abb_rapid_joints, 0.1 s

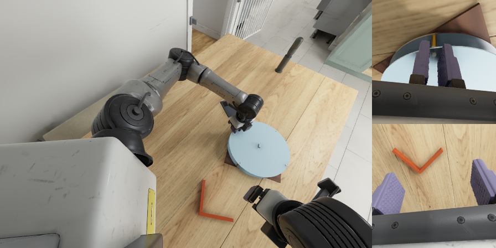R joints 85 14 -77 122 82 -99 67, 362 38 274, 13 11 -98, 64 -77 0, 94. L joints 46 66 -64 111 -110 83 -27, 434 371 64, -1 0 -100, 94 35 -1, 16. Torso joints 541. Base. Camera 165 66 674, 4 49 -87, 100 -8 0
T_ROB_R: MoveAbsJ [84.7,13.6,-77.1,122.4,82.4,-98.7,66.7], vmax, fine, tool0;
T_ROB_R: g_MoveTo 94.0;
T_ROB_L: MoveAbsJ [46.5,66.2,-63.6,111.4,-110.4,82.9,-26.9], vmax, fine, tool0;
T_ROB_L: g_MoveTo 15.5;
Set_torso [541.3];
Set_base [0.0,0.0,0.0];

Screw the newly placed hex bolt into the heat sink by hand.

T_ROB_L: MoveAbsJ [44.5,65.9,-60.8,111.4,-110.7,83.8,0.7], vmax, fine, tool0;
